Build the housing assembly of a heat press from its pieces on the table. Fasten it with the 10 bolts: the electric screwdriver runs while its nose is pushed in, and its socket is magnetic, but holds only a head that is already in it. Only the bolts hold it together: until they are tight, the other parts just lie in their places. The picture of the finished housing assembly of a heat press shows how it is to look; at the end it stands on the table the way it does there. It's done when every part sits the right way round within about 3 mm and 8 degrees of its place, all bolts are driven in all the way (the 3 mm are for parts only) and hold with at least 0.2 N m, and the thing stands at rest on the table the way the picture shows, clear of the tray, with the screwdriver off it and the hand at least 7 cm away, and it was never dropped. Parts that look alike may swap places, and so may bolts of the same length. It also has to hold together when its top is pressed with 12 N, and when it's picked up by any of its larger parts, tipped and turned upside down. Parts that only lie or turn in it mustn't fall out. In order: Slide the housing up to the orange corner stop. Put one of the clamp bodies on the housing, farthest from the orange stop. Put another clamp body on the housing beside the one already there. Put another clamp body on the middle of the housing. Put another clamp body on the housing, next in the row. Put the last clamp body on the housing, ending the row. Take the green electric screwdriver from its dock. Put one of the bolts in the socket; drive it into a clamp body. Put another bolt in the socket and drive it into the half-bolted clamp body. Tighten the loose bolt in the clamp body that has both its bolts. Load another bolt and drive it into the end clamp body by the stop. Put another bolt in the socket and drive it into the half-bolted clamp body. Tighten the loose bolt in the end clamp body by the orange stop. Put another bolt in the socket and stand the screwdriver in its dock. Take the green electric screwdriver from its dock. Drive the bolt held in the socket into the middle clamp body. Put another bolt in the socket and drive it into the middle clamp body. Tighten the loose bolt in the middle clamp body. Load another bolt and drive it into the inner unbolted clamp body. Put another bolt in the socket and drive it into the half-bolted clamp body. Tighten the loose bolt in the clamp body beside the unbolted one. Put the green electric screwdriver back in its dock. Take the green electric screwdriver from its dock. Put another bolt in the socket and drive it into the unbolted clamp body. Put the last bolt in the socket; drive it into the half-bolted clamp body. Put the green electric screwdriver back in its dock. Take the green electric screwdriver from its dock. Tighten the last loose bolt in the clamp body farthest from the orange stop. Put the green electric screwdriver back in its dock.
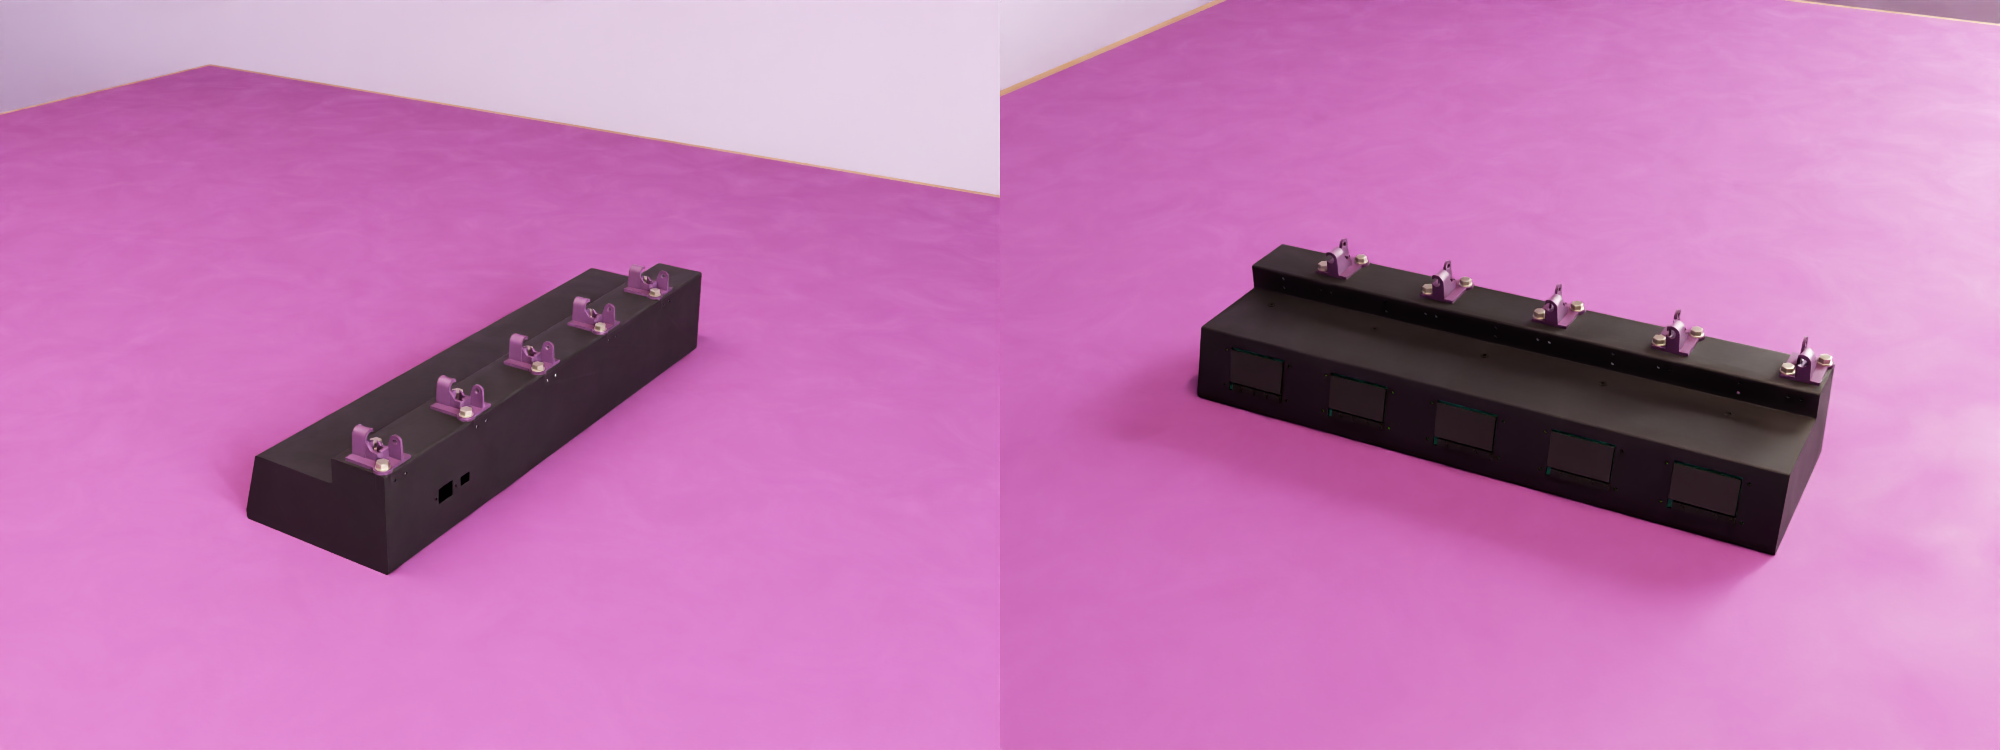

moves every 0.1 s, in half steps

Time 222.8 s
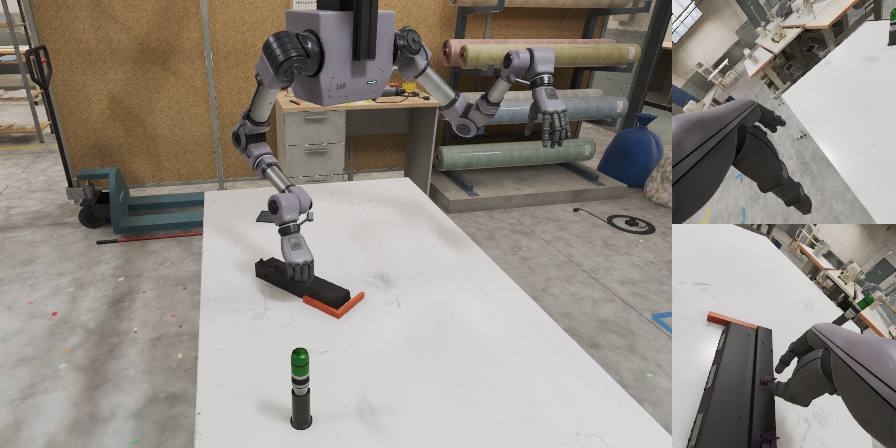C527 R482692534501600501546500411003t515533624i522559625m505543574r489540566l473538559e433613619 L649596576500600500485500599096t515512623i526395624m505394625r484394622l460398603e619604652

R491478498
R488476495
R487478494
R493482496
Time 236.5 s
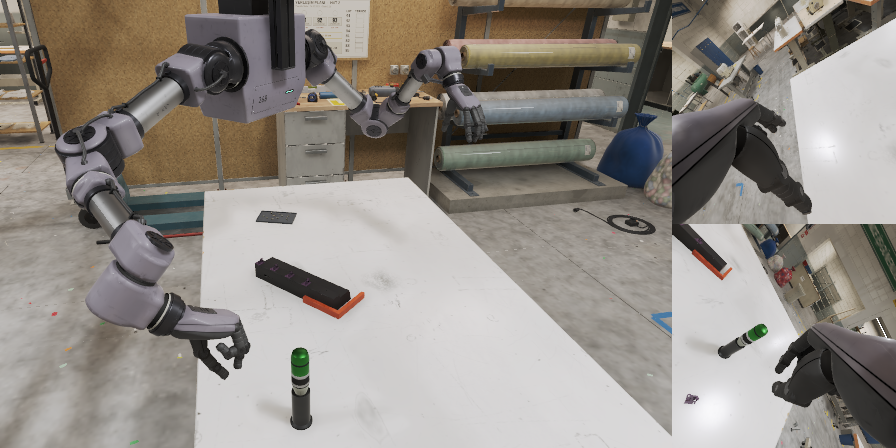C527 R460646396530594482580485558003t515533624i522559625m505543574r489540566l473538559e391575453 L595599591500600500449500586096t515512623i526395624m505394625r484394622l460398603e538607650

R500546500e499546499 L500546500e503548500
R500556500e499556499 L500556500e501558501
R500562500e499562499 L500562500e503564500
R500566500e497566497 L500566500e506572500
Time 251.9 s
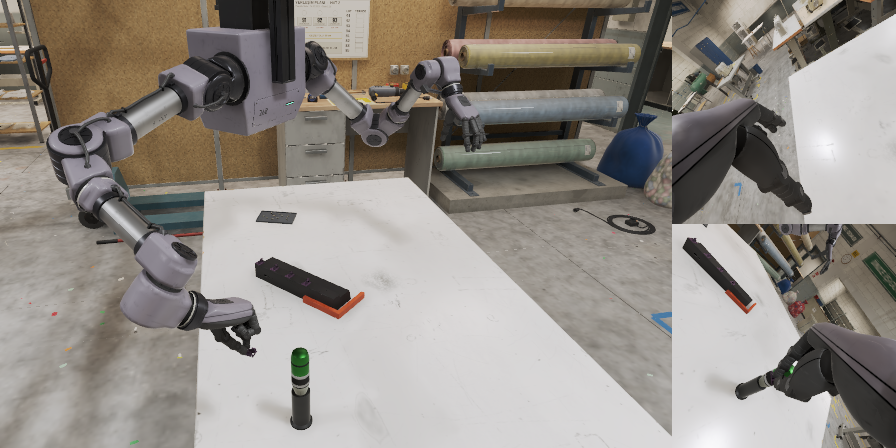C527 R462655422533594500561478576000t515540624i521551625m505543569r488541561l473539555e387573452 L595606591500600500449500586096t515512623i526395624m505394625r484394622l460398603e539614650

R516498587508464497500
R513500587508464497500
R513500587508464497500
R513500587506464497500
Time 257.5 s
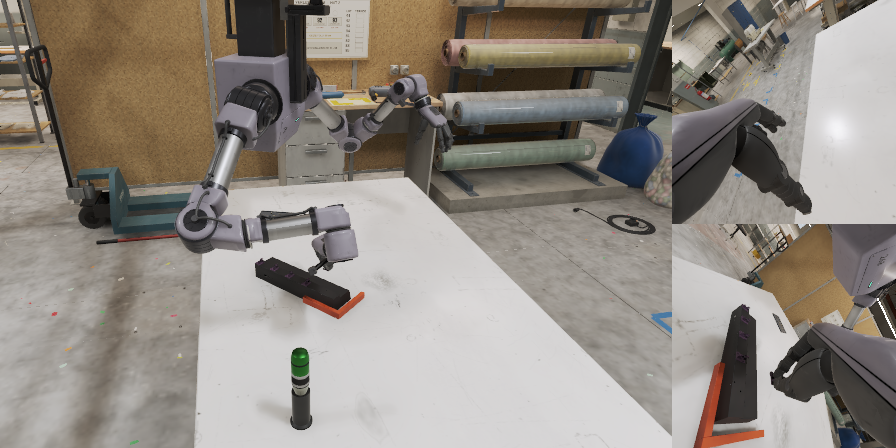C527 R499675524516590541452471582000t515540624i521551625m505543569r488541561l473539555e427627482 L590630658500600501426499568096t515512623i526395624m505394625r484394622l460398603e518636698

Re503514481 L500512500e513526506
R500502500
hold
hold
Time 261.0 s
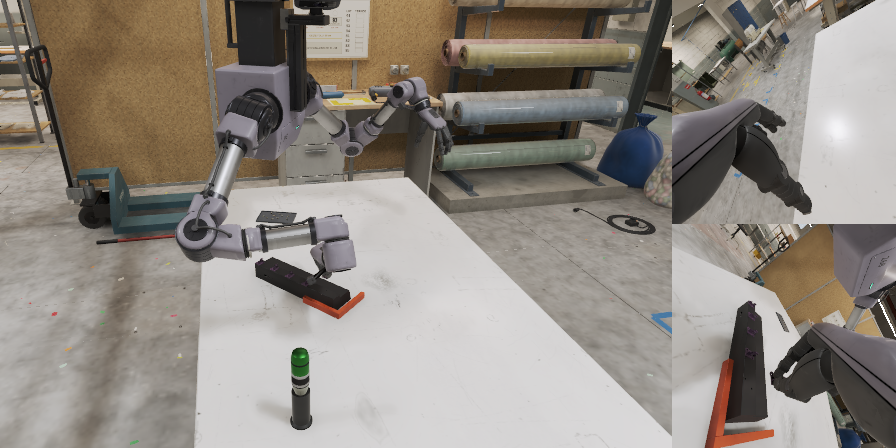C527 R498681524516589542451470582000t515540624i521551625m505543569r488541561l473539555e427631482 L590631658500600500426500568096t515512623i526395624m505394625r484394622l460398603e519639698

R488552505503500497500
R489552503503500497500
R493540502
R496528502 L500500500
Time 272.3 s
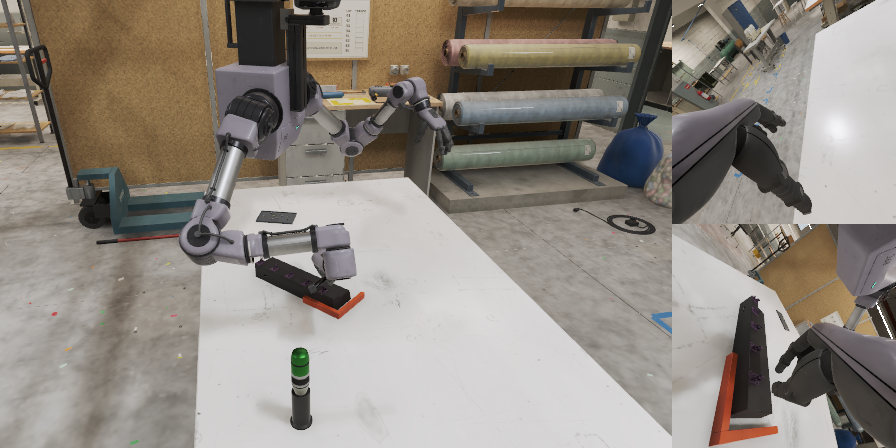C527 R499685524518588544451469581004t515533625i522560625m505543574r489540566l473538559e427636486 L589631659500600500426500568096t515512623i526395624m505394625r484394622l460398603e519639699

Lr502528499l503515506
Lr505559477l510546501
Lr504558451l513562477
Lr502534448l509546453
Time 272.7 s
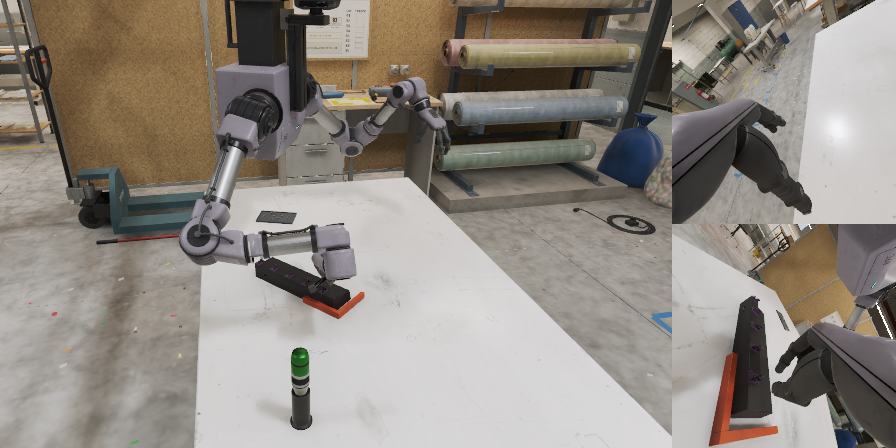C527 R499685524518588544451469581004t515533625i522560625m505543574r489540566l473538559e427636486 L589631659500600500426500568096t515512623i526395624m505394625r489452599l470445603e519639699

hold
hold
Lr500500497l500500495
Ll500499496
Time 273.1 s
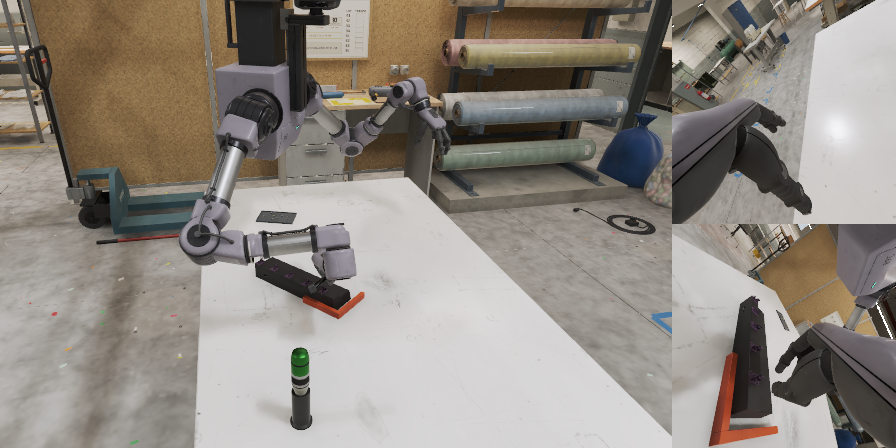C527 R499685524518588544451469581004t515533625i522560625m505543574r489540566l473538559e427636486 L589631659500600500426500568096t515512623i526395624m505394625r489460567l473464563e519639699

hold
hold
R500498500 L500498500
R500488500e499486499 L500488500e500488500
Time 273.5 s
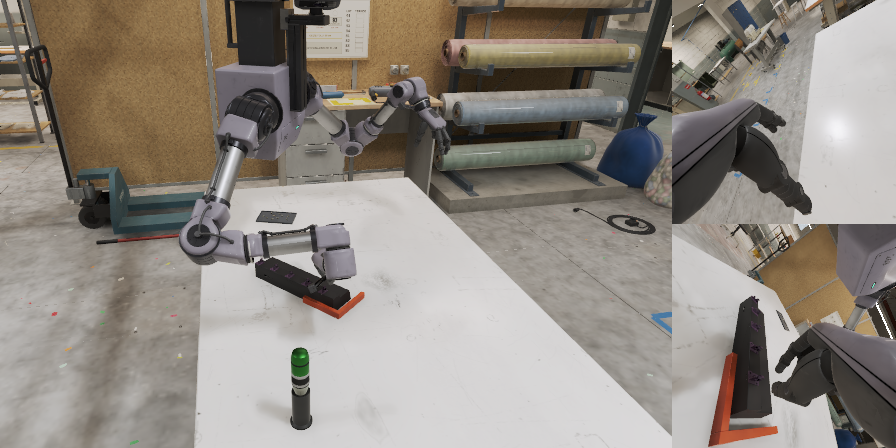C527 R499684524518588544451469581004t515533625i522560625m505543574r489540566l473538559e427636486 L589631659500600500426500568096t515512623i526395624m505394625r489460566l473463560e519639699

R500472500e499470499 L500472500e500472500
R500458500e499456501 L500456500e499456499
R500450500e499448501 L500448500e497446500
R500440500e500438503 L500442500e497438500
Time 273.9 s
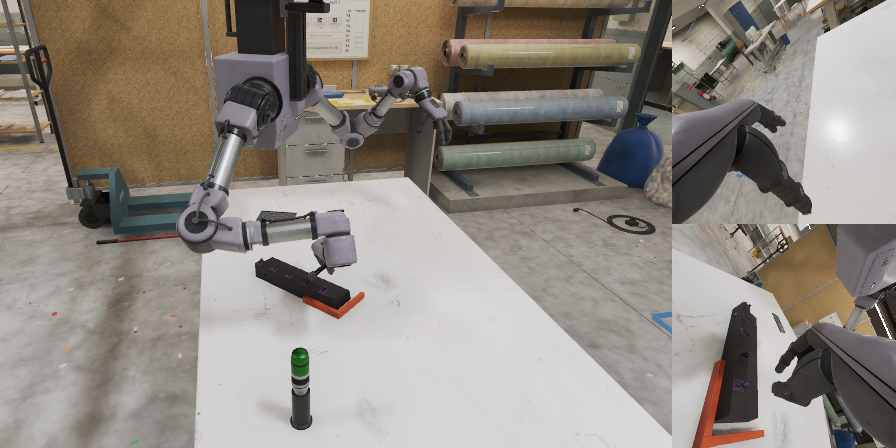C527 R499674524518588544451470581004t515533625i522560625m505543574r489540566l473538559e427628485 L589621659500600500426500568096t515512623i526395624m505394625r489460566l473463559e520631699

R500438500e500436506 L500440500e496434499
R500440500e499438510 L500442500e493434496
R500448500e499442516 L500448500e490436496
R499458499e498454520 L501458499e487444494
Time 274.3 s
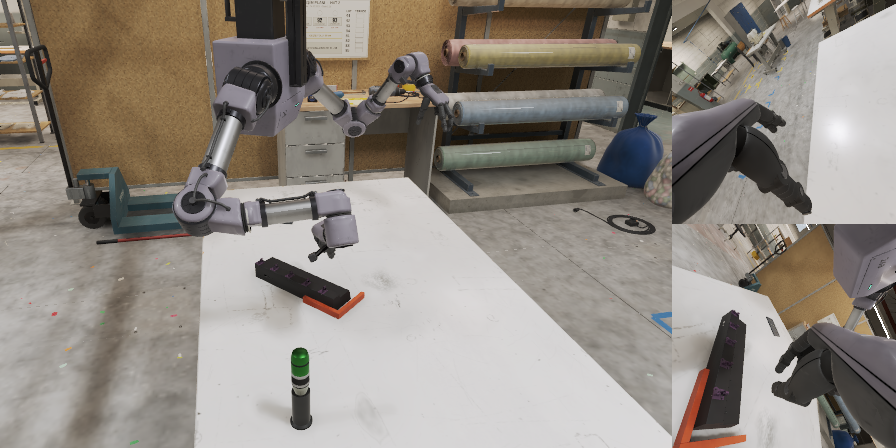C527 R499662524517588544451470581004t515533625i522560625m505543574r489540566l473538559e427615483 L589609659500600500427500568096t515512623i526395624m505394625r489460566l473463559e521620699

R499472499e497466521 L501472499e487458494
Re498484520 Le487476496
L500500500
hold
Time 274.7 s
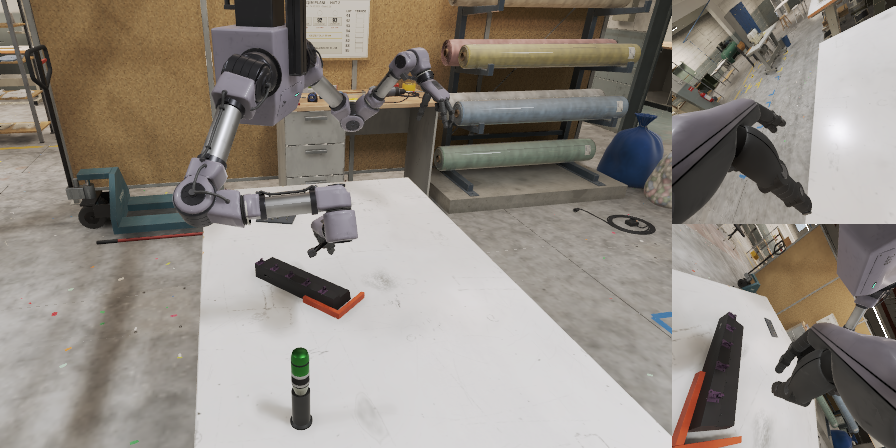C527 R499660524518588544451469581004t515533625i522560625m505543574r489540566l473538559e427611487 L590607659500600501426500568096t515512623i526395624m505394625r489460566l473463559e519614699

L500498500
hold
hold
R500498500
hold
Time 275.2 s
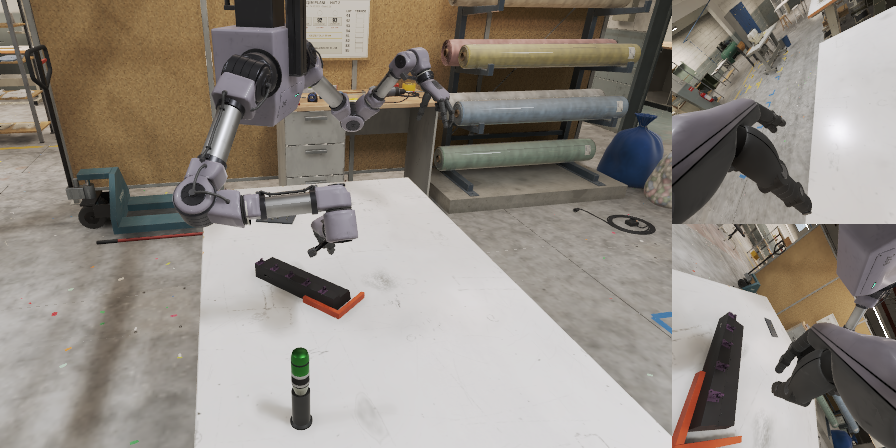C527 R499660524518588544451469581004t515533625i522560625m505543574r489540566l473538559e427611486 L589606659500600500426500568096t515512623i526395624m505394625r489460566l473463559e519614699

R500498500
R500492500 L500492500
R500478500e500478500 L500478500e500478500
R500462500e499462504 L500462500e497460500
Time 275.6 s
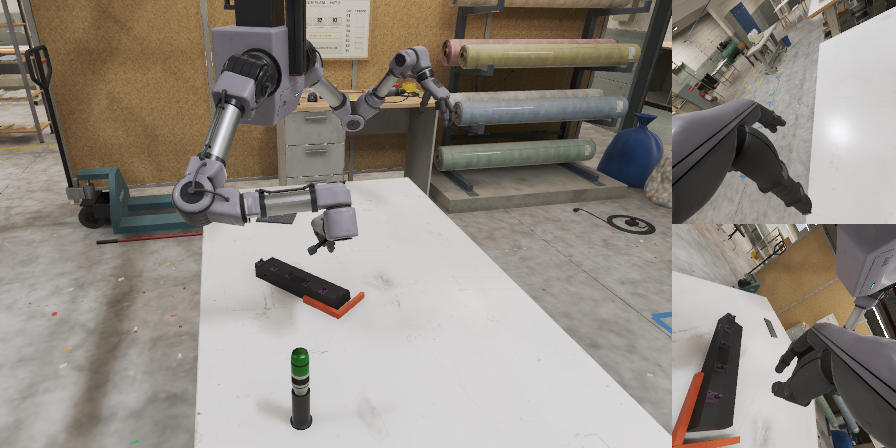C527 R499657524518588544451469581004t515533625i522560625m505543574r489540566l473538559e427609485 L589604659500600500426500568096t515512623i526395624m505394625r489460566l473463559e520612699

R501452501e499450507 L500450500e496446499
R500446500e499444504 L500444500e499442499
R500438500e499436504 L500438500e497436497
R500436500e499434507 L501438499e494432497
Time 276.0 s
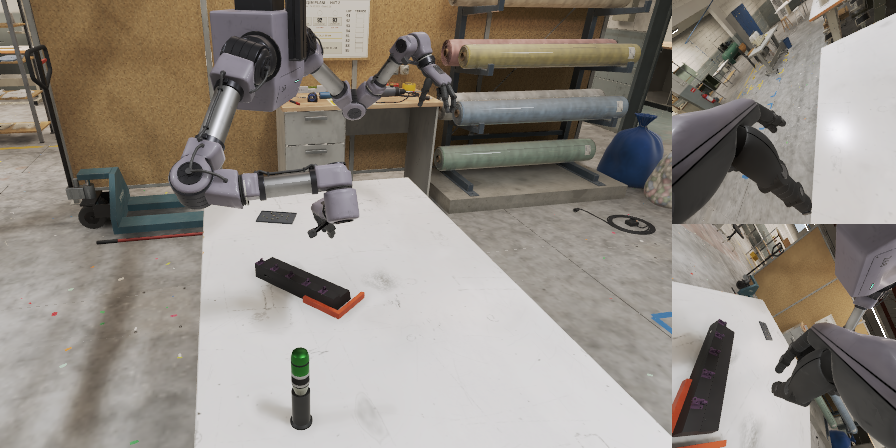C527 R499646524517588544451470581004t515533625i522560625m505543574r489540566l473538559e427597484 L589592659500600500426500568096t515512623i526395624m505394625r489460566l473463559e521601699

R500440500e498436514 L500442500e490432496
R499450499e498446520 L500450500e487438496
R499460499e498456523 L500460500e486446495
R500476500e498470523 L501476499e484462494
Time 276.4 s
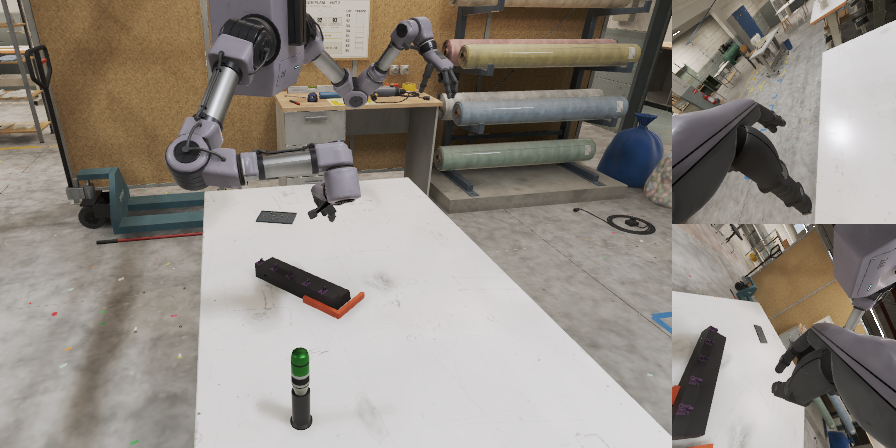C527 R499634524517588544451469581004t515533625i522560625m505543574r489540566l473538559e427586484 L589581659500600500427500568096t515512623i526395624m505394625r489460566l473463559e521590699

Re498486520 Le487478494
Re499496510 Le493492496
Re499498504 Le496498499
hold
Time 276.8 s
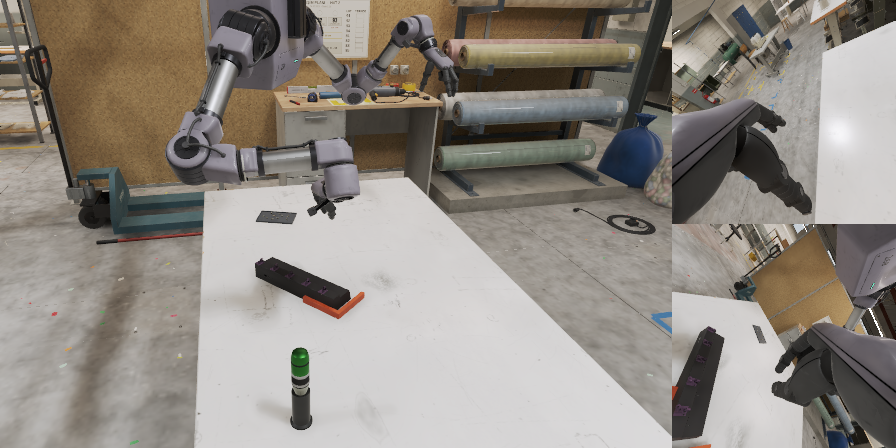C527 R499633524518588544451469581004t515533625i522560625m505543574r489540566l473538559e427585486 L589580659500600500426500568096t515512623i526395624m505394625r489460566l473463559e520588699

hold
hold
hold
hold
R500500500500502500500 L500500500t500498501i500502501m500502500
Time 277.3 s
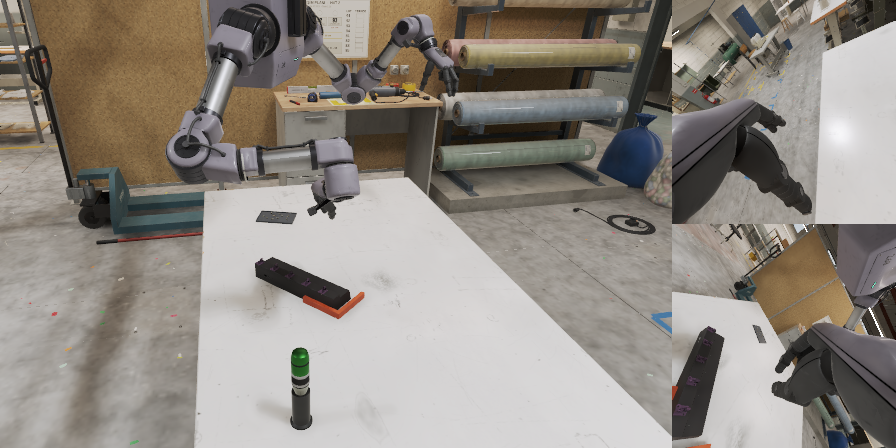C527 R499633524518588544451470582004t515533625i522560625m505543574r489540566l473538559e427585486 L589580659500600500426500568096t515512623i526395624m505394625r489460566l473463559e519588699

R503500497499506501500 L501502501500498500500t500495501i499505501m500506500
R508500494500510503500 L503506500500494500500t500492501i499508501m500509500
R515500492500518506500 L506512497500488500500t500490501i499509500m500510500
R521500489499528507500 L507518495500486500500t500490500i499510500m500510500
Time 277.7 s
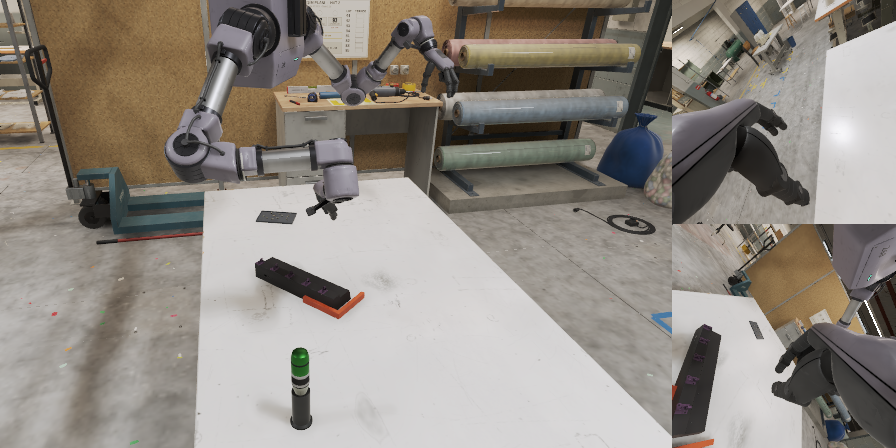C527 R501634523519589542458469585004t515533625i522560625m505543574r489540566l473538559e427584485 L590581658500600500423500564086t515504624i525403626m505403625r489460566l473463559e519590696

R523500486500532508500 L507522495501484501500t500489500i499510500m500511500
R529500486500536508500 L508526497501480501500t500496500i500502500m500503500
R532500486499538510500 L510526495500480500500t501480500i499510500m500510499r500499498l500500498
R530498487499536510500 L511524497500482500500t502465495i499518499m500518497r500500497
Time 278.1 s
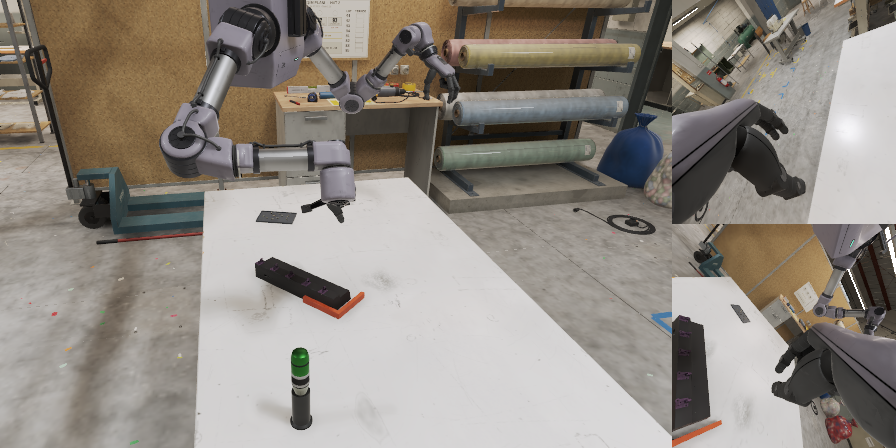C527 R507634520523590536484467593004t515533625i522560625m505543574r489540566l473538559e425579482 L592587657499600500415499553066t515492625i524412626m505412625r489460566l473462559e518595689

R530498487500536508500 L511524497500480500500t503456489i498524497m500523495r500500497l500500497
R532498486499536507500 L510524495501480501500t499512500i500495500m500496501r500500502l500500502
R530498487499536510500 L511526494501480501500t498528504m500487503l500500502
R530498487499536510500 L512524495500482500500r500500502
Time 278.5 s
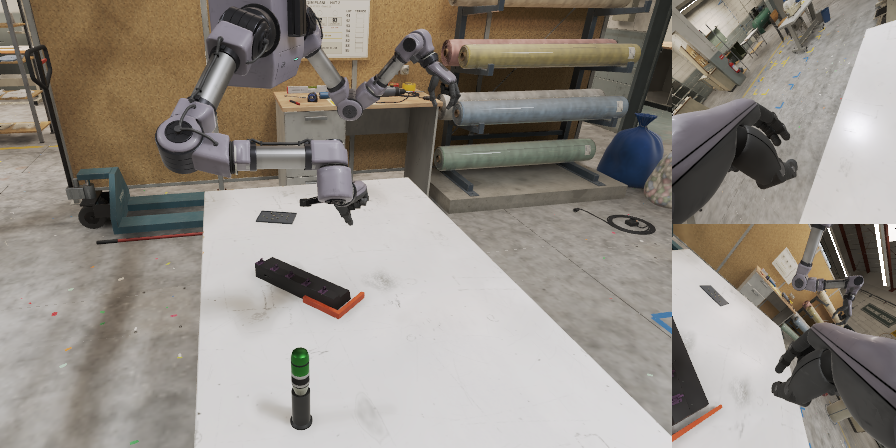C527 R514633517524592529512467594004t515533625i522560625m505543574r489540566l473538559e424577480 L594592656498600500408499540045t516480624i524419626m505420625r489460566l473463559e517599679

R530498487500536508500 L512524495500482500500
R529500486500538508500 L510524495501480501500
R530502484498536509500 L511524497501480501500
R532502486498536509500 L513526498500480500500
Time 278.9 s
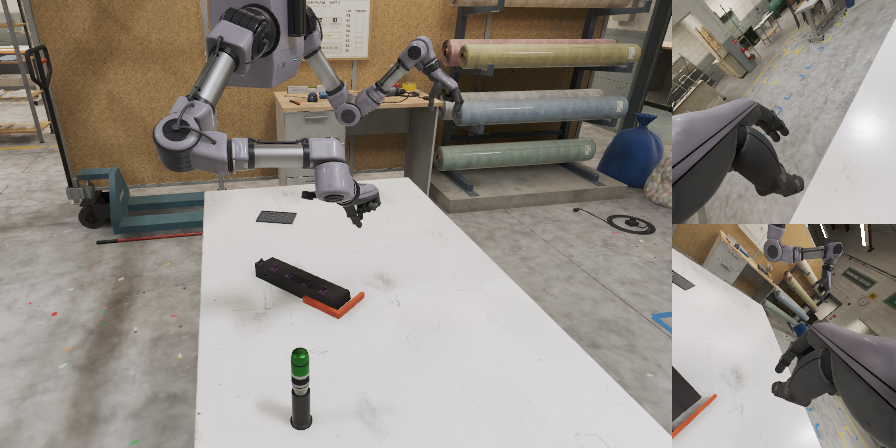C527 R520633513524594522539470587004t515533625i522560625m505543574r489540566l473538559e423576481 L597597656498600500404498526062t515492625i524415626m505415625r489460566l473462559e515602671

R530500487500536508500 L511526497500482500500
R530498487500536508500 L508524494501482501500
R530496487498536509500 L510524495503480500500
R532496488498538509500 L511524497501480499500
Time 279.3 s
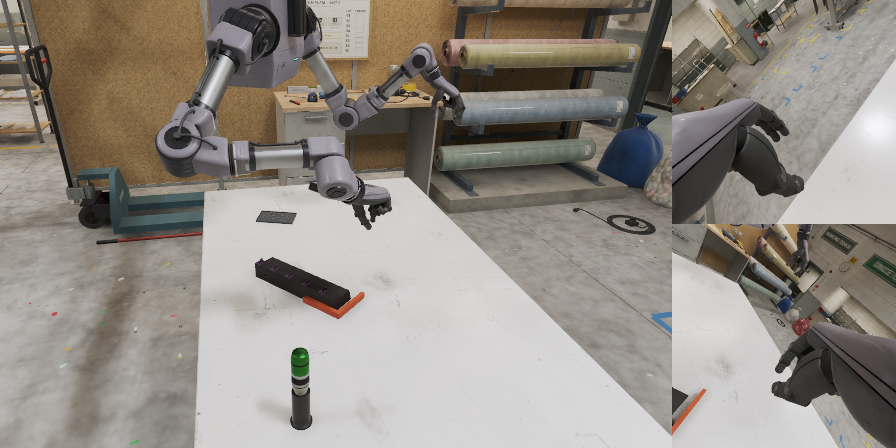C527 R527633510523596516563473573004t515533625i522560625m505543574r489540566l473538559e423581484 L599603655497600500401497512062t515492625i524415626m505415625r489460566l473462559e514604664

R530500487499538510500 L510526495500480500500
R530502487499536510500 L511524494500480500500
R532502486498536509500 L511524494501480501500
R530500484498536509500 L508524494501482501500
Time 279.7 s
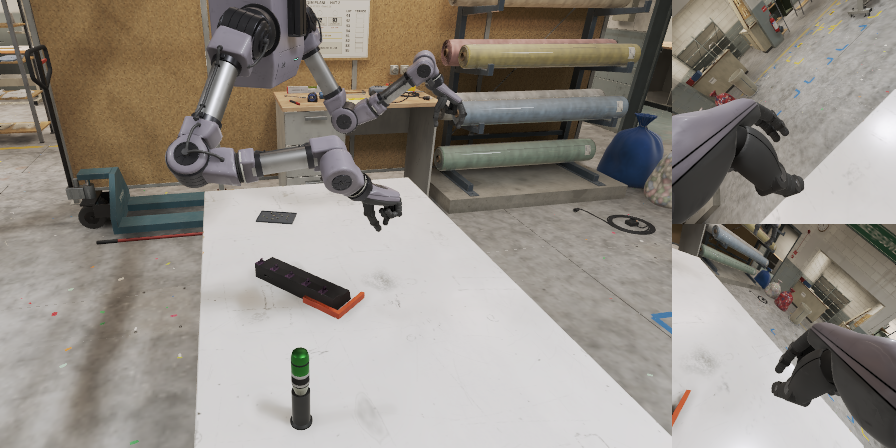C527 R534633507519598509582479553004t515533625i522560625m505543574r489540566l473538559e425591493 L601608654497600499400497497062t515492625i524415626m505415625r489460566l473462559e512605657

R529500486499536510500 L507526495500482500500
R529502486498536511500 L510526495500480500500
R532502486498536511500 L510526495500480500500
R535500485498536509500 L510524495500482500500
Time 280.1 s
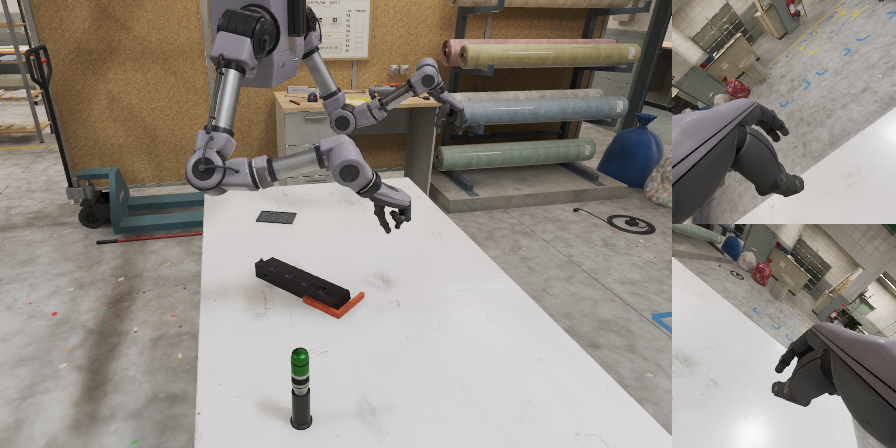C527 R540633503513599505595486528004t515533625i522560625m505543574r489540566l473538559e432602504 L603614652497600499402496483062t515492625i524415626m505415625r489460566l473462559e511605652

R533500487498536509500 L511524497501482501500
R532500488498536511500 L512520495501480501500
R533500487498536511500 L511520497500480500500
R533500487498536511500 L510522498500482500500
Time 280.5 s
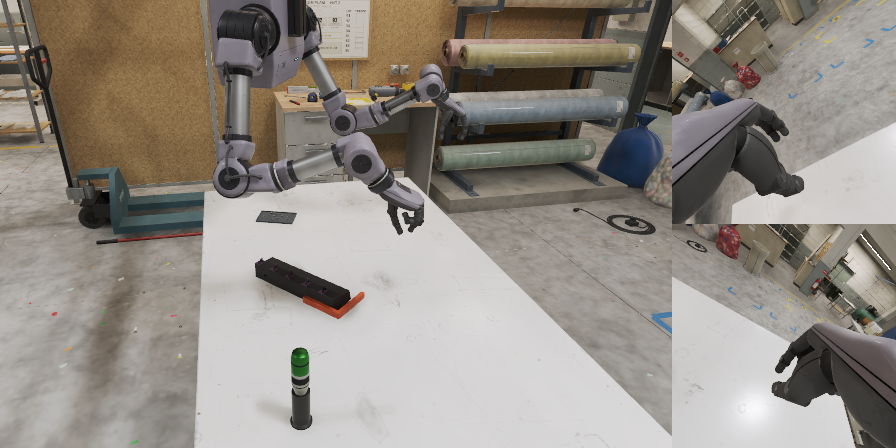C527 R547633500507600502600493502004t515533625i522560625m505543574r489540566l473538559e444609517 L606618652496600498405496469062t515492625i524415626m505415625r489460566l473462559e512605648

R529502489498534511500 L507524498500482500500
R525500490498528509500 L508518497500484500500
R517500491497520506500 L506514497500490500500
R511500494499512504500 L503510500500494500500
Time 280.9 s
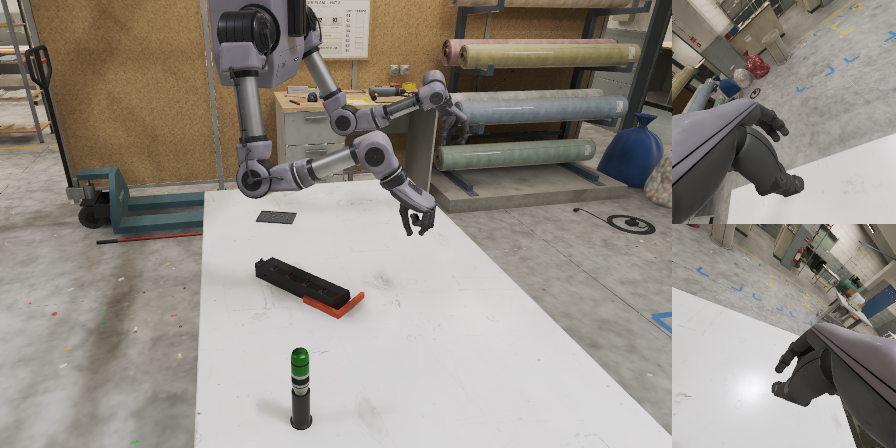C527 R552633498501600500598499480004t515533625i522560625m505543574r489540566l473538559e456612526 L607623651496600498409496458062t515492625i524415626m505415625r489460566l473462559e512604646

R504502498500506503500 L500506500500496500500
hold
hold
R500500500
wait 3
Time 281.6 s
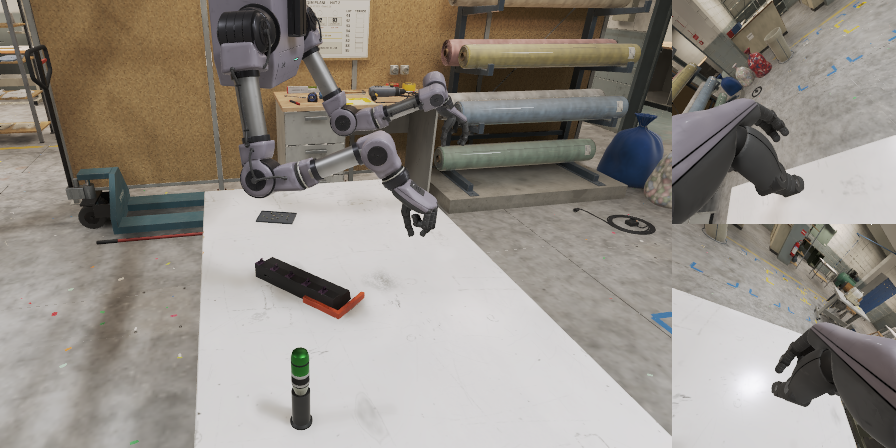C527 R553633497500600500597500478004t515533625i522560625m505543574r489540566l473538559e457612527 L607623651496600498410496457062t515492625i524415626m505415625r489460566l473462559e512604646

B500499498
B498497489
B496493476
B494488463
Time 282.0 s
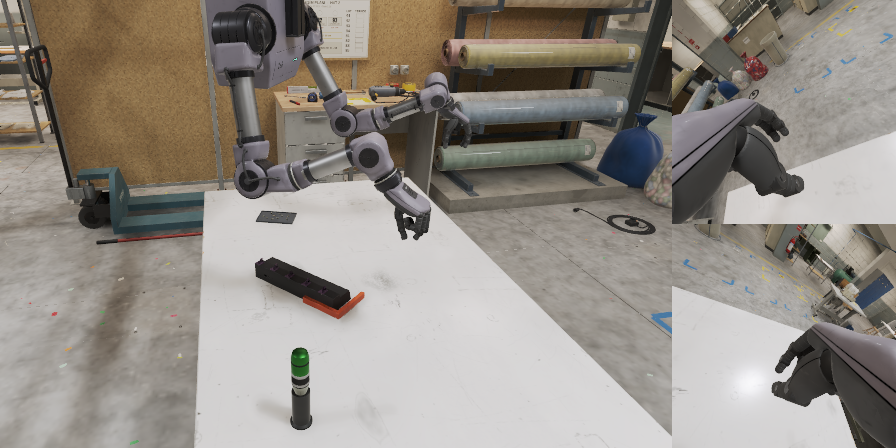C527 R546634491500600500596500473004t515533625i522560625m505543574r489540566l473538559e453612525 L608623642496600498408496461062t515492625i524415626m505415625r489460566l473462559e512604642

B492485452
B490482441
B489479433
L499500499 B488478428
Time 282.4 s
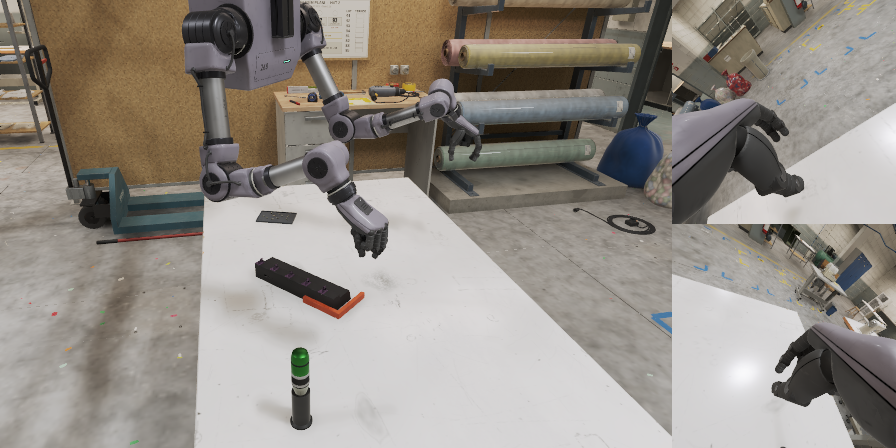C527 R518633468500600500590500456004t515533625i522560625m505543574r489540566l473538559e434612519 L606623606496600499403496478062t515492625i524415626m505415625r489460566l473462559e512604625

B488477425
B487477423
L499502499500500500500 B487478426
B488479431
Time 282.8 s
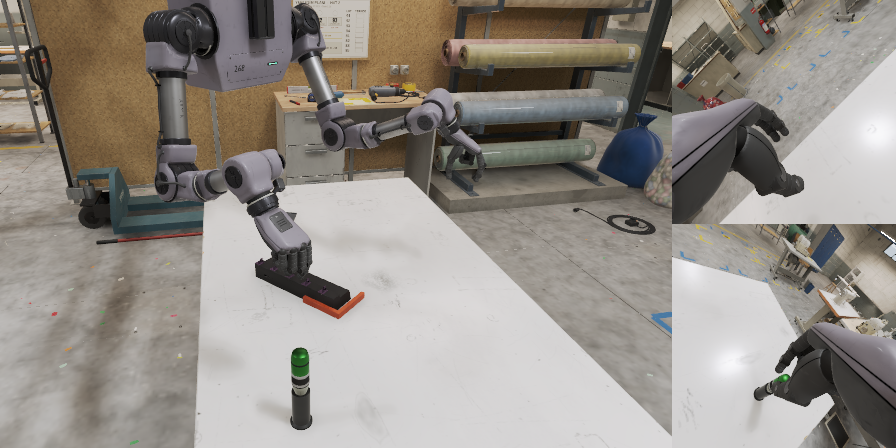C527 R477633449500600501578500437004t515533625i522560625m505543574r489540566l473538559e407612517 L594623562496600500400496501062t515492625i524415626m505415625r489460566l473462559e507604602

B490480436
B491483445
B493487456
B495491468
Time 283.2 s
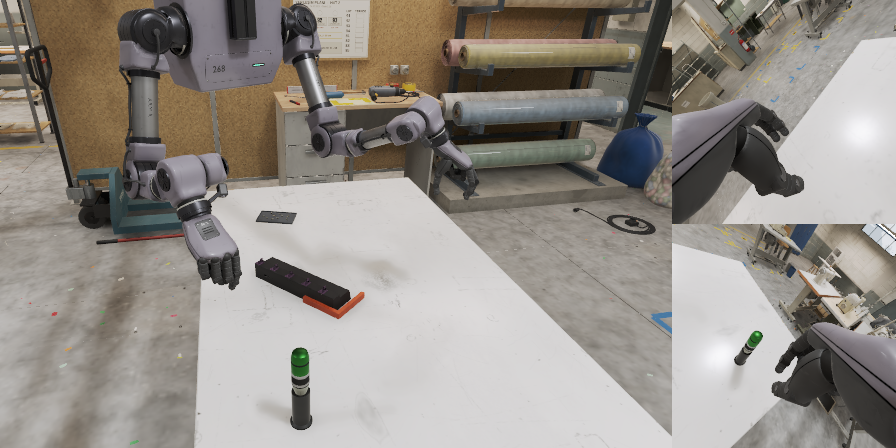C527 R447634441500600501567500426004t515533625i522560625m505543574r489540566l473538559e387612519 L580623535496600501401496516062t515492625i524415626m505415625r489460566l473462559e500604586

B497494481
B499497492
B501497491
B502493480
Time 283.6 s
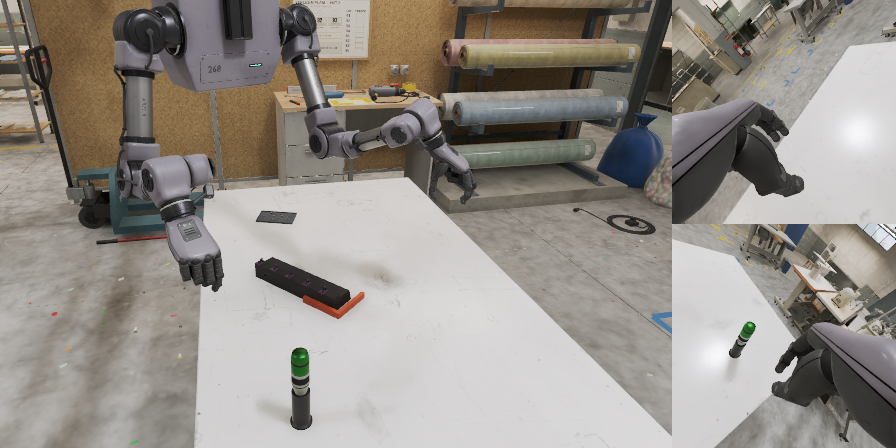C527 R440634439500600501564500423004t515533625i522560625m505543574r489540566l473538559e382612520 L577623528496600501402496520062t515492625i524415626m505415625r489460566l473462559e498604582

B502488465
B503483453
B503479443
B504476434
